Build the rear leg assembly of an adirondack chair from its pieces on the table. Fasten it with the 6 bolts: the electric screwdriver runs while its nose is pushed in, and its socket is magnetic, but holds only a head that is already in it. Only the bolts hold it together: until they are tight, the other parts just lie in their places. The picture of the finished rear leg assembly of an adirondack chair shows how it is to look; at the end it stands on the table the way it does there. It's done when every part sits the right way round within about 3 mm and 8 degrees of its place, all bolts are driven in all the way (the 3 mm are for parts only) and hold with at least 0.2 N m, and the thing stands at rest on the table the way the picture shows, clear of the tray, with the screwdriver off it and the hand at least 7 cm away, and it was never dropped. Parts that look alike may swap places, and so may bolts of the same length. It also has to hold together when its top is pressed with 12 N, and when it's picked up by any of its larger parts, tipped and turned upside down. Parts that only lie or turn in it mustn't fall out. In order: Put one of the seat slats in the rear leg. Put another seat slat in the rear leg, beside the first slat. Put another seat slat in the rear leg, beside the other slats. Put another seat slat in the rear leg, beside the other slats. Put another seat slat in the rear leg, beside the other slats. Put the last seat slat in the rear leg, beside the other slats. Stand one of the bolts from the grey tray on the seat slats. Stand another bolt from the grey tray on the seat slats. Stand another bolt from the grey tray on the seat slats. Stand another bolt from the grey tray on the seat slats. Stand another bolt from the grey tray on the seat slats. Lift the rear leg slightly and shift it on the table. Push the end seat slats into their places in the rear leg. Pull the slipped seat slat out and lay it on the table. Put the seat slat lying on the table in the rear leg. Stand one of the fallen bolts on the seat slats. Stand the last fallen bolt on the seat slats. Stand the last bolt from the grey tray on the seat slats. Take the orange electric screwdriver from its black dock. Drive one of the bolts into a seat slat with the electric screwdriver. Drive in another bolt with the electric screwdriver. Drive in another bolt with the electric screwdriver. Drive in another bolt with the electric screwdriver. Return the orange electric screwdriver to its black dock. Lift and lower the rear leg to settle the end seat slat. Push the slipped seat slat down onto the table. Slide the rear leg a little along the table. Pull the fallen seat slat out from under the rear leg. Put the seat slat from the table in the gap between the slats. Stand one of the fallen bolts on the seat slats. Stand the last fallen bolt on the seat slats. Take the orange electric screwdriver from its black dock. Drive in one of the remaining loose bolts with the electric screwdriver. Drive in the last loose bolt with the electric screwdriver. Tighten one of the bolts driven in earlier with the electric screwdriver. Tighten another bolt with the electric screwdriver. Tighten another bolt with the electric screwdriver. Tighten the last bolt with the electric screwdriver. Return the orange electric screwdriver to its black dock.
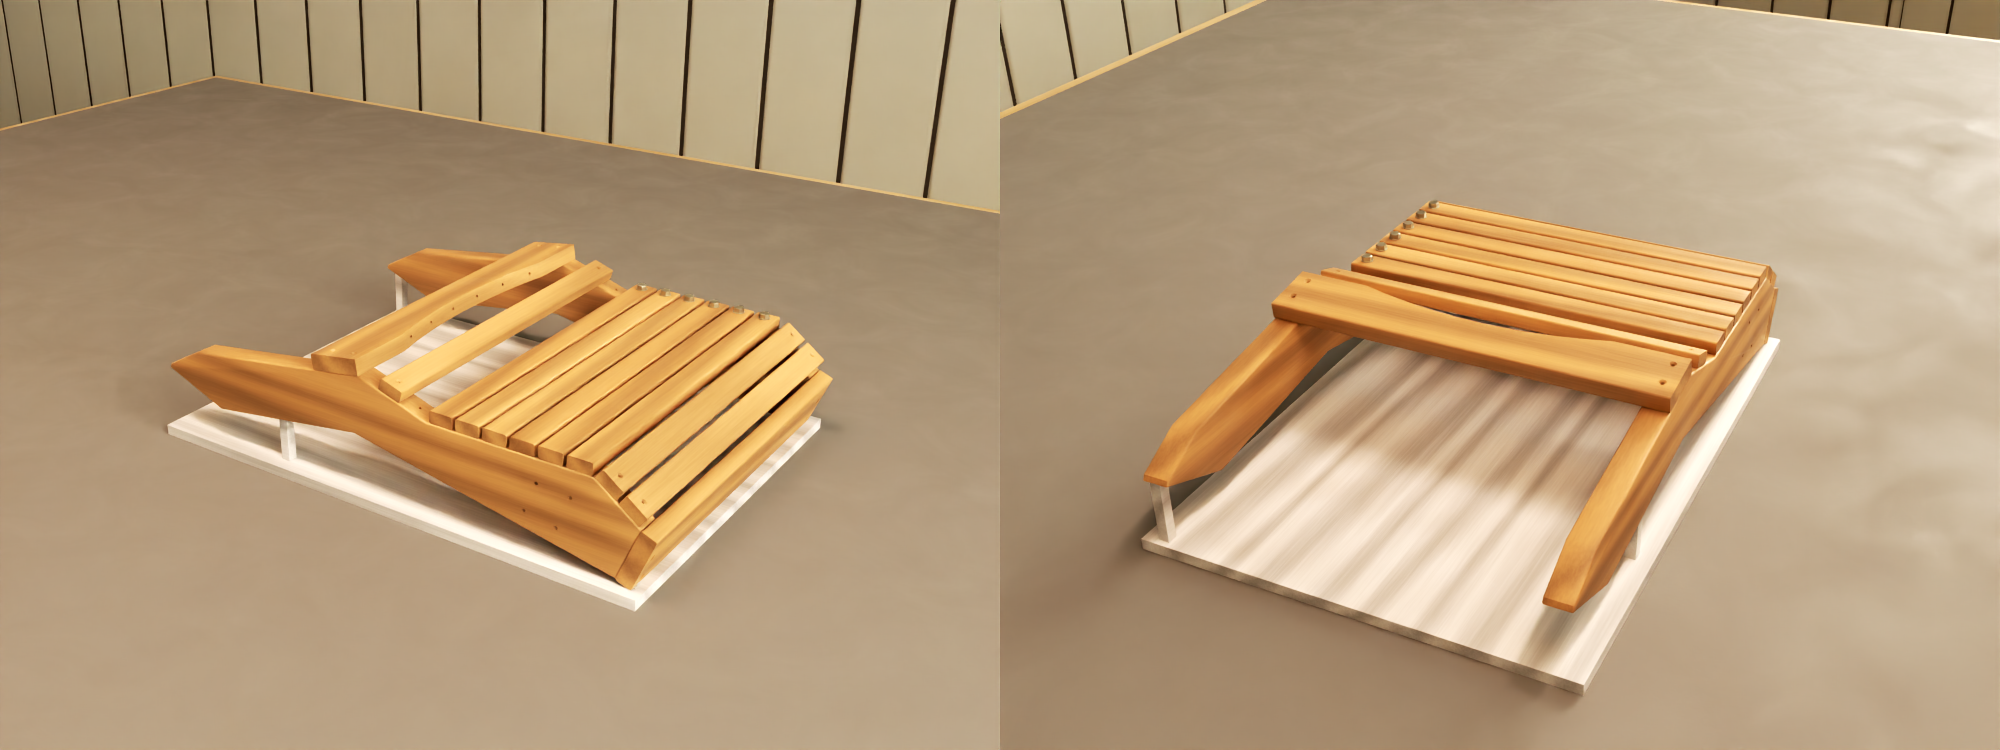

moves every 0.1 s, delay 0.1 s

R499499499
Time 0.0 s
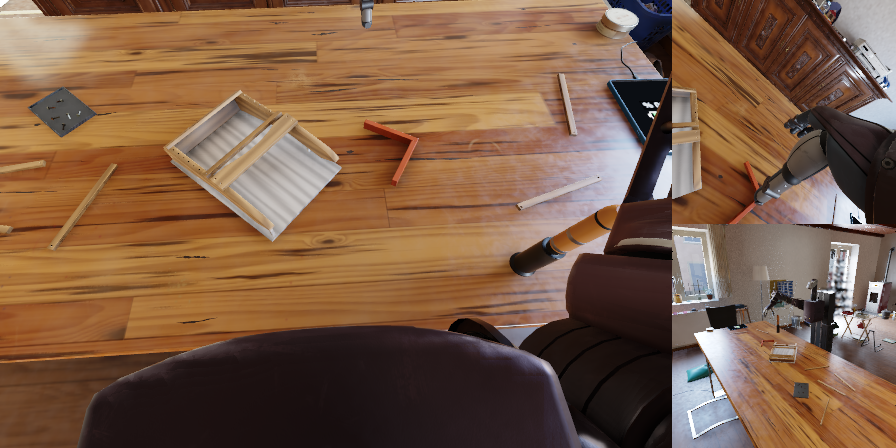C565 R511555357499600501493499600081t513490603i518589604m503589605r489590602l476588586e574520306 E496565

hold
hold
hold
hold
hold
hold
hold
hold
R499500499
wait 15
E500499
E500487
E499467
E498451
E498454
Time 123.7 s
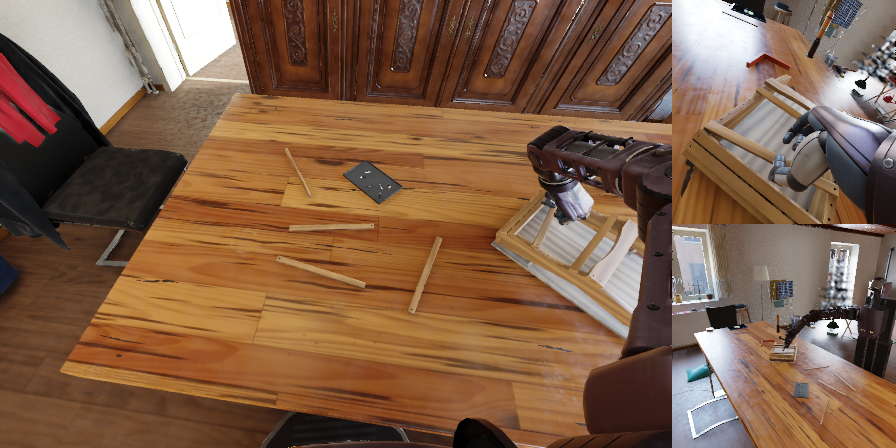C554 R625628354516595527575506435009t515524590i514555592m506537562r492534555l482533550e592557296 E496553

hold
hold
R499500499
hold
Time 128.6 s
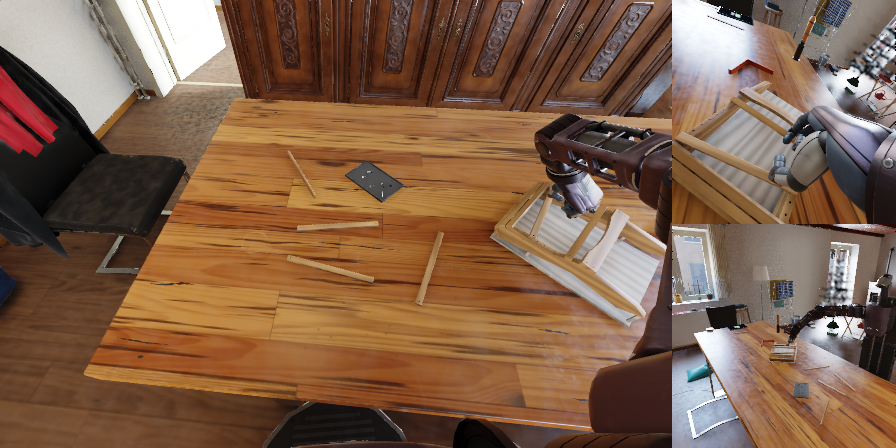C554 R625622354516595527575506435009t515524590i514555592m506537562r492534555l482533550e595554294 E496553

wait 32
R498500499t499494500i499506499
R495503497501500502500t499489501i499510499
R490507495502501504500
R482513492504501508500t499495500
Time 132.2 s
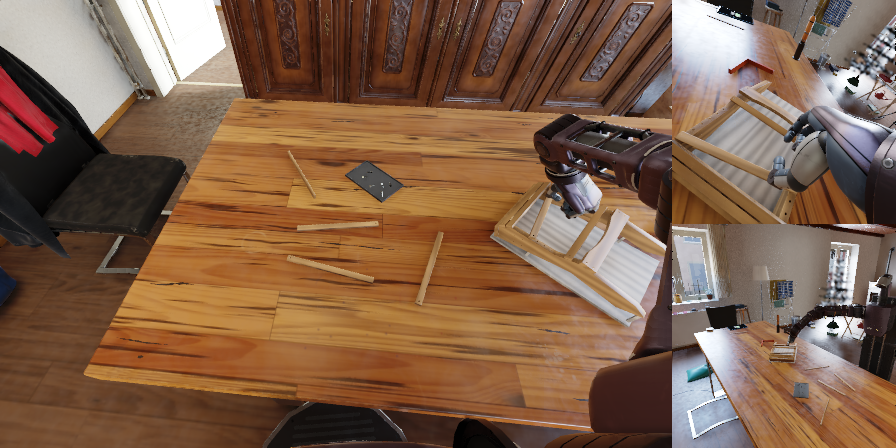C554 R624623354515595527575507435016t514519591i514559591m506537562r492534555l482533550e595554294 E496553

R477517489505502511500
R479515491504501510500
R486509494503501507500
R492504497
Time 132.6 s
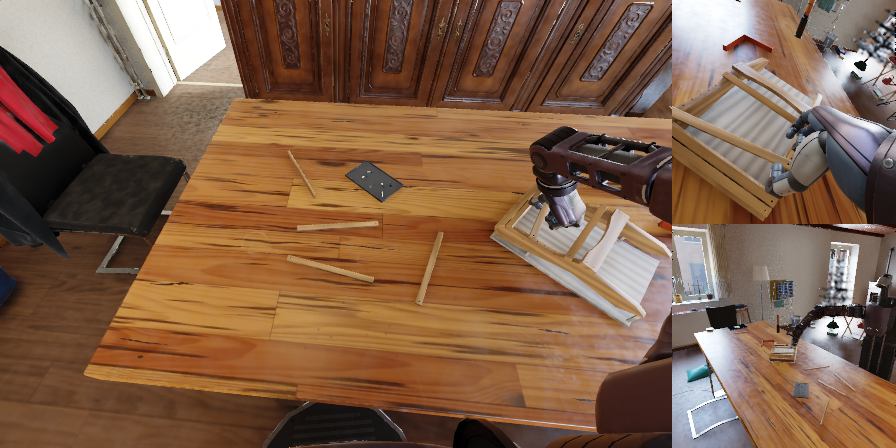C554 R617628351505595532573519434024t513514591i513565591m506537562r492534555l482533550e599555290 E496553

hold
hold
hold
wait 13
R499500500500500501500
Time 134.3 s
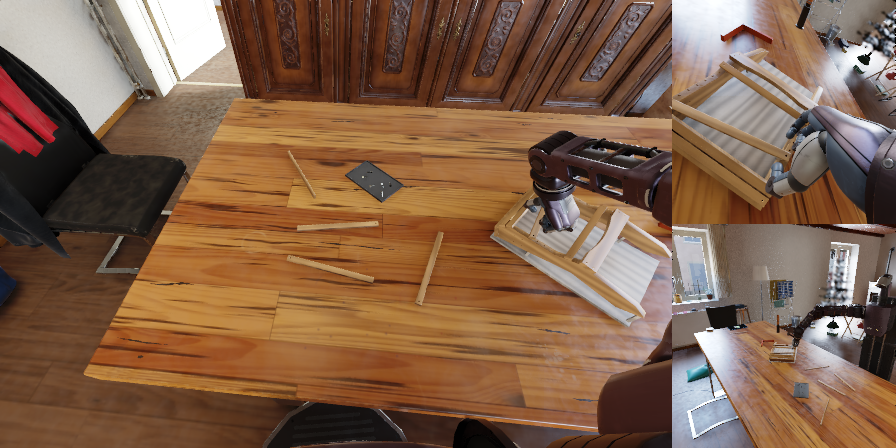C554 R615629350502594534572522434024t513514591i513565591m506537562r492534555l482533550e599555289 E496553

R499503500
R499508500500501501500
R499515500
R498518500500501500500
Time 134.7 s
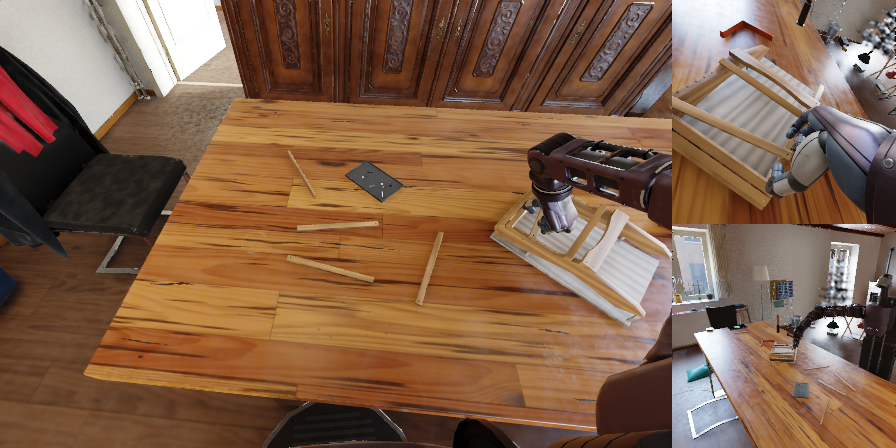C554 R615632350501594533571523433024t513514591i513565591m506537562r492534555l482533550e599556290 E496553

R498517500500501500500
R498512501
R497508502
R495504503
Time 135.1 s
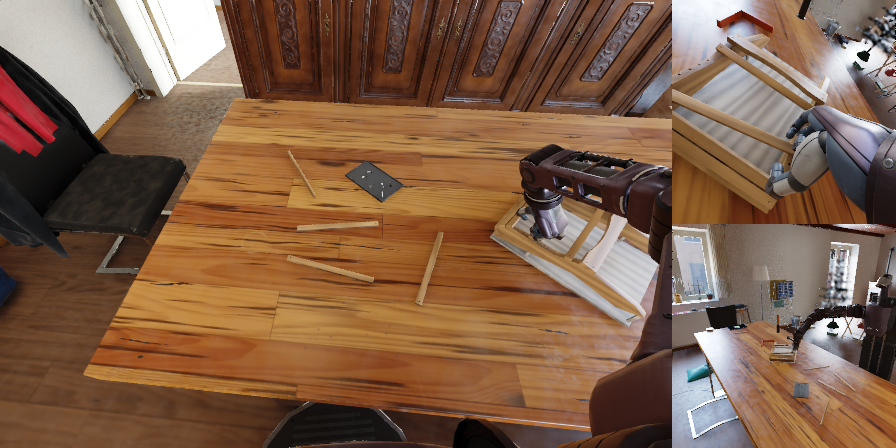C554 R615638351501594533570523433024t513514591i513565591m506537562r492534555l482533550e596560292 E496553

R494502505
R493500506
R492499506
R492499505
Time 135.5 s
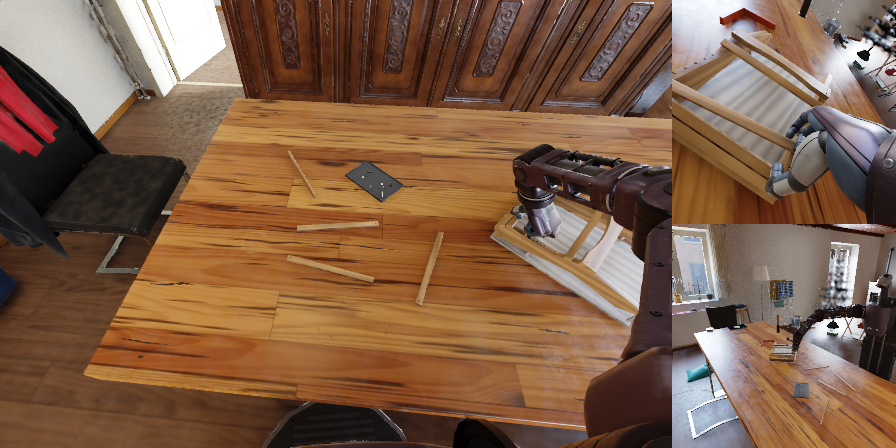C554 R612639353501594533570523433024t513514591i513565591m506537562r492533555l482533550e594561294 E496553

R493499505
R494499505
R494499505
R495499504
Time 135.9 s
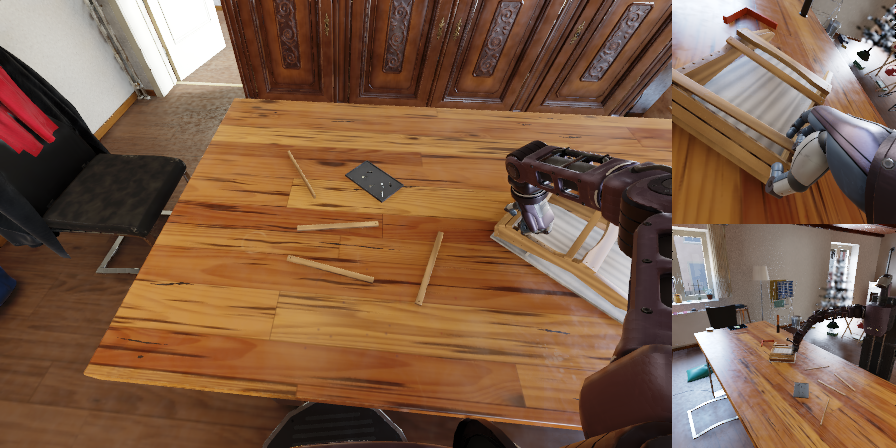C554 R610639355501594533570523433024t513514591i513565591m506537562r492533555l482533550e592562296 E496553

R496499503
hold
R498499500
R499499500
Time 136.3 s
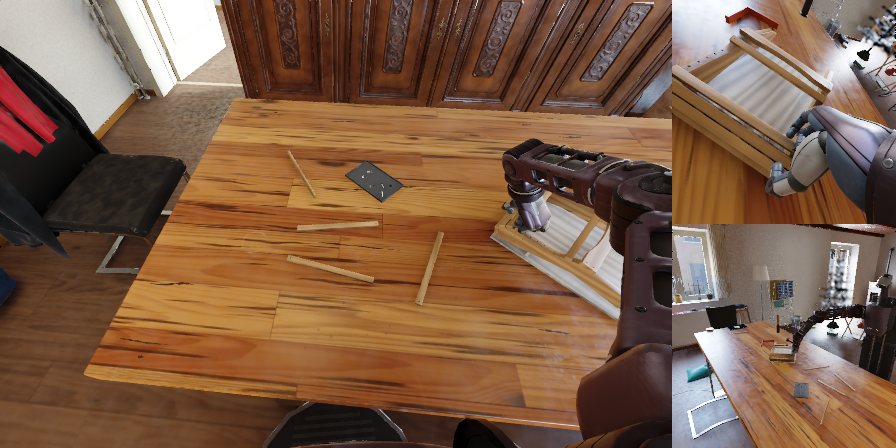C554 R609639357501594533570523433024t513514591i513565591m506537562r492533555l482533550e590563297 E496553

hold
hold
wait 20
R498499499
hold
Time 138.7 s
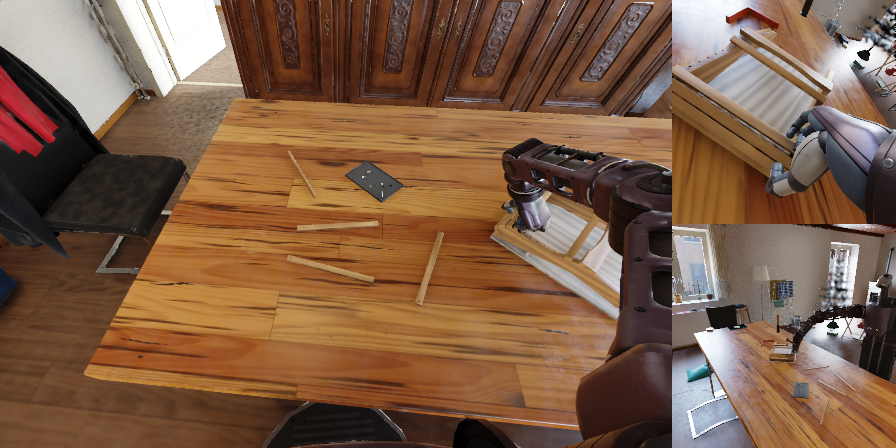C554 R609639357501594533570523433024t513514591i513565591m506537562r492533555l482533550e590563297 E496553

R498500500
hold
R499499500
hold
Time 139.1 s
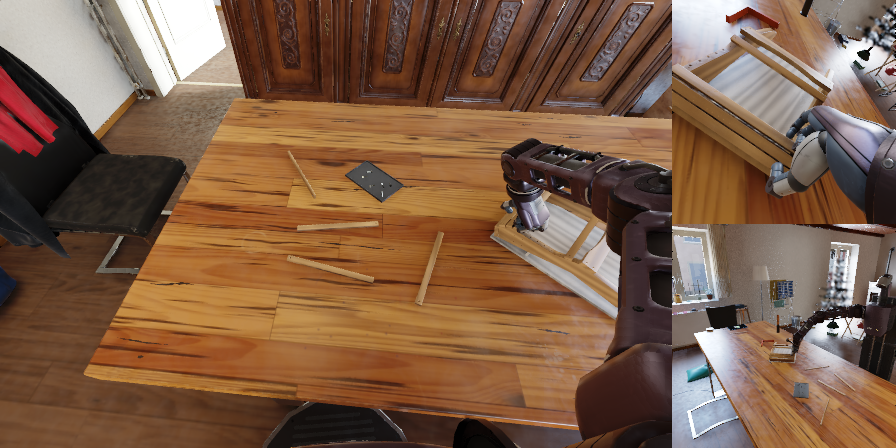C554 R609639357501594533570523433024t513514591i513565591m506537562r492533555l482533550e590563297 E496553

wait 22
R500498498
R500495498
R500491498
R500487498e504490499
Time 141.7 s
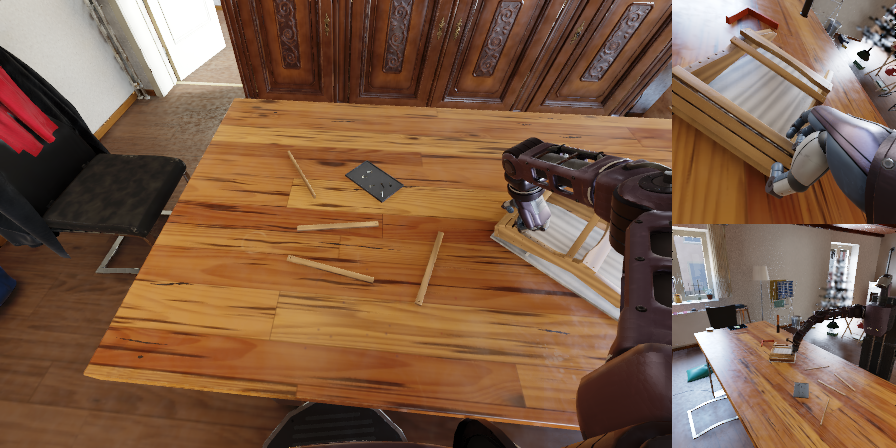C554 R609638357501594533570523433024t513514591i513565591m506537562r492533555l482533550e590562297 E496553

R499484499
R499481499
R499480499
R500484499
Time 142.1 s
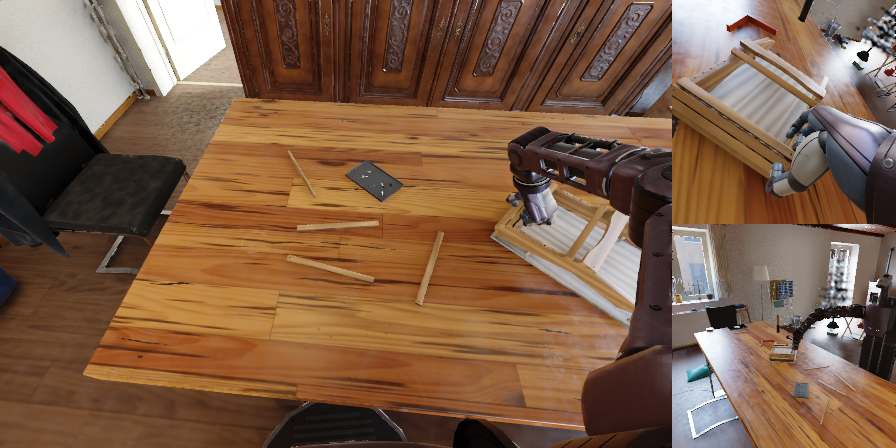C554 R609632357501594533570523433024t513514591i513565591m506537562r492533555l482533550e592558296 E496553

R499490499
R499495499
hold
hold
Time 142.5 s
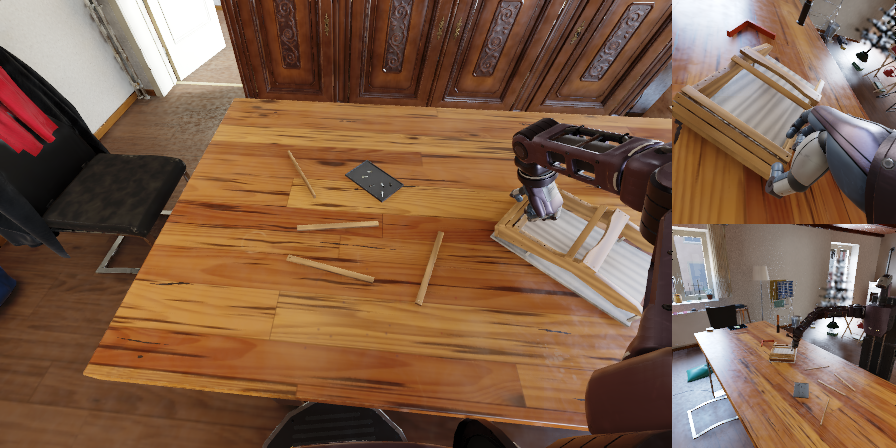C554 R609628357501594533570523433024t513514591i513565591m506537562r492533555l482533550e593556295 E496553

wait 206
R499495499
R499491498e502492499
R499491498
R499495498
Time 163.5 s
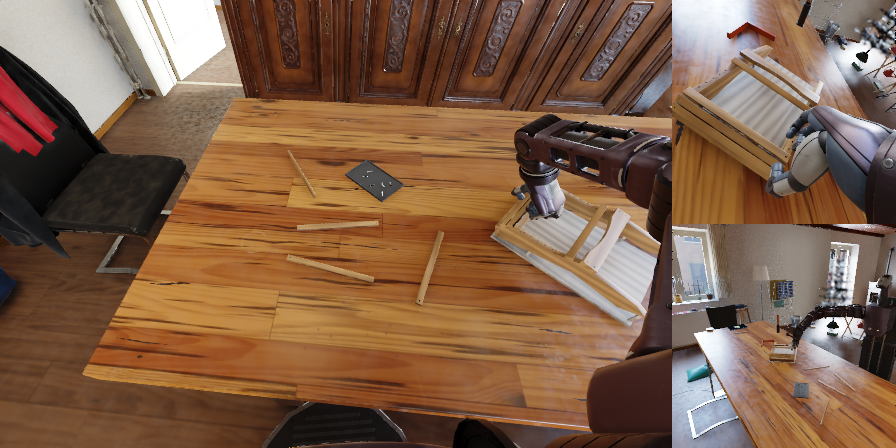C554 R609626357501594533570523433024t513514591i513565591m506537562r492533555l482533550e594553295 E496553

hold
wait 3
B500500501
B500502504
B501504508
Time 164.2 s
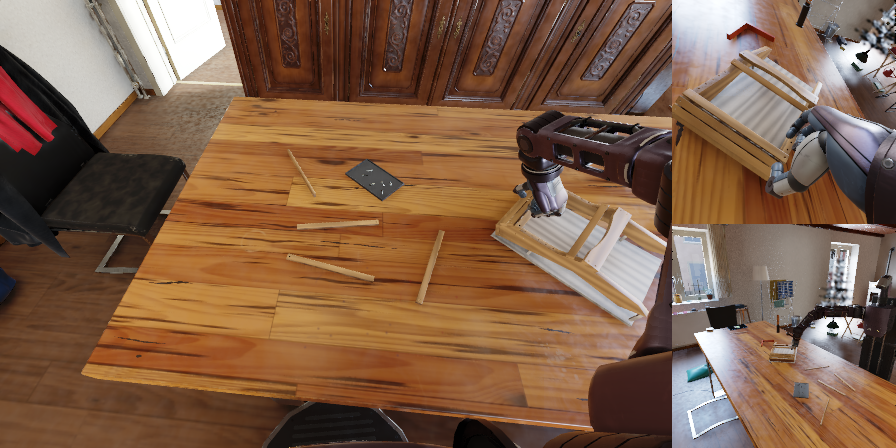C554 R609625357501594533570523433024t513514591i513565591m506537562r492533555l482533550e594552295 E496553

B502505511
B502506514
B502507516
B502508516
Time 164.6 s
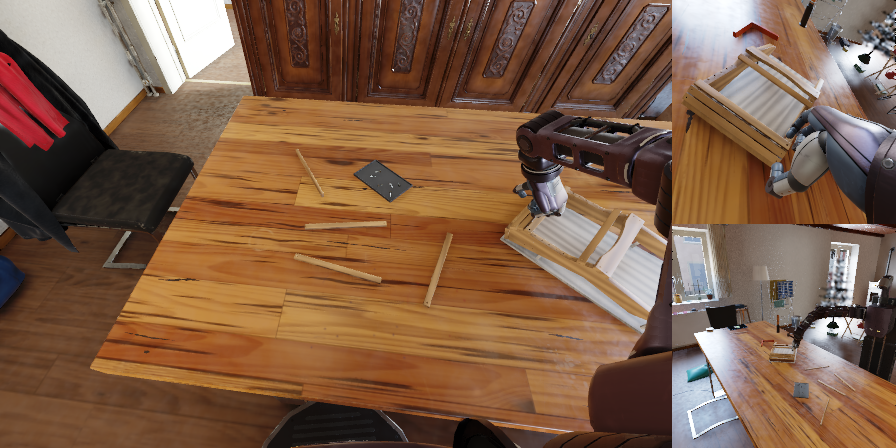C554 R609625357501594533570523433024t513514591i513565591m506537562r492533555l482533550e594552295 E496553

B502507514
B501506512
B501504509
B500502505
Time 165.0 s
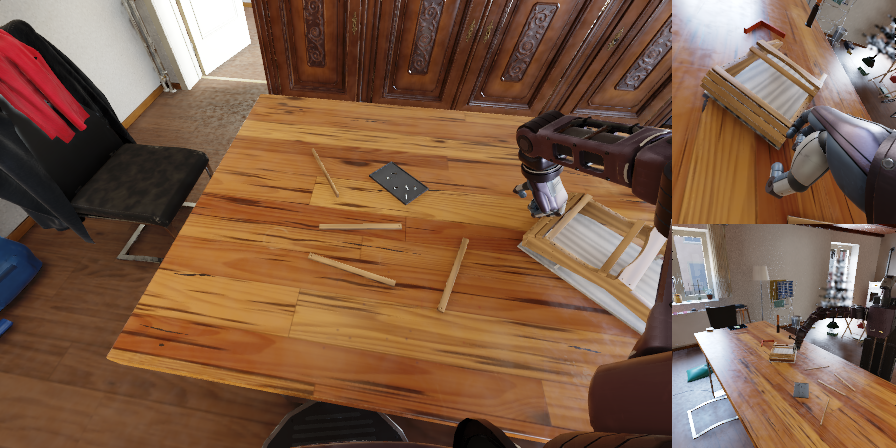C554 R609625357501594533570523433024t513514591i513565591m506537562r492533555l482533550e594552295 E496553

hold
hold
hold
hold
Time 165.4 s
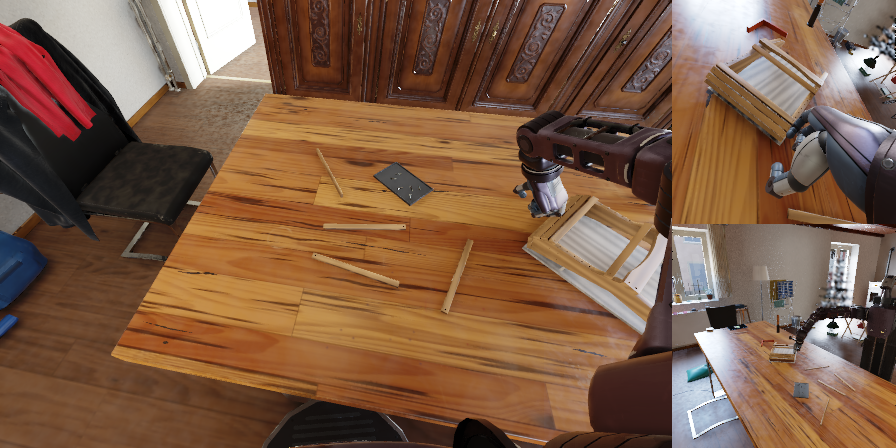C554 R609625357501594533570523433024t513514591i513565591m506537562r492533555l482533550e594552295 E496553

hold
hold
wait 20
B496501500
B484504500
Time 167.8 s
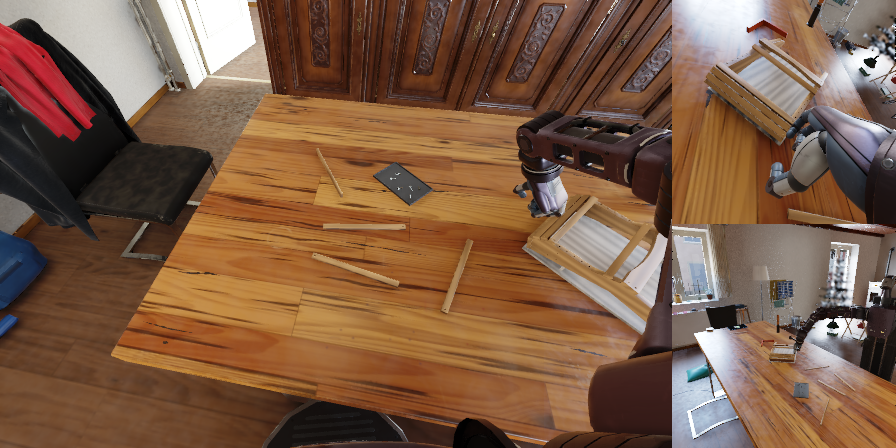C554 R609625357501594533570523433024t513514591i513565591m506537562r492533555l482533550e594552295 E496553

B468508500
B458510500
B457510500
B467508500
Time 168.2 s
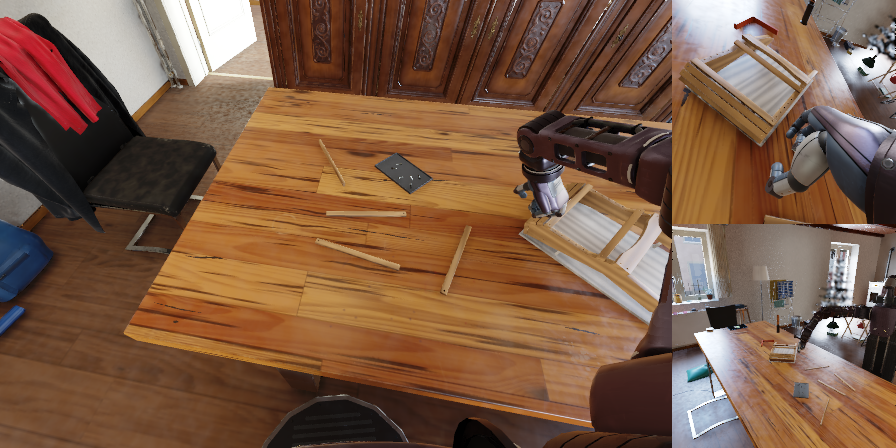C554 R609624356501594533570523433024t513514591i513565591m506537562r492533555l482533550e595552297 E496553

B483504500
B497504506
B503509518
B504517534
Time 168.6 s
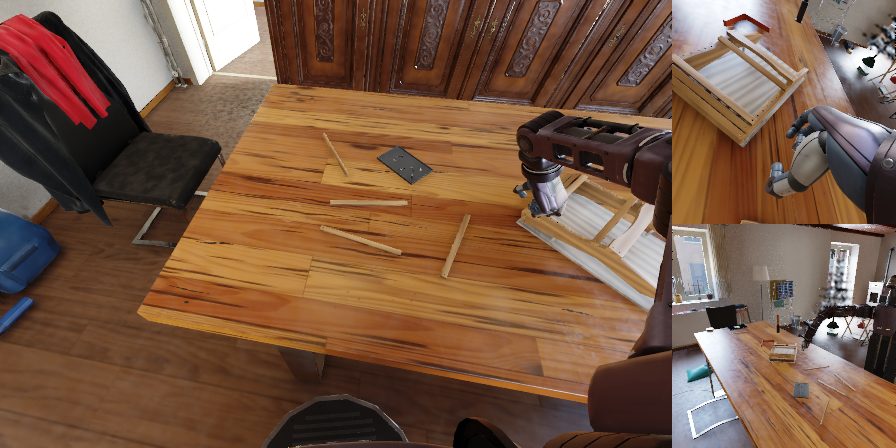C554 R609625357501594533570523433024t513514591i513565591m506537562r492533555l482533550e594552295 E496553

B503524548
B503530560
B503534568
B503537573
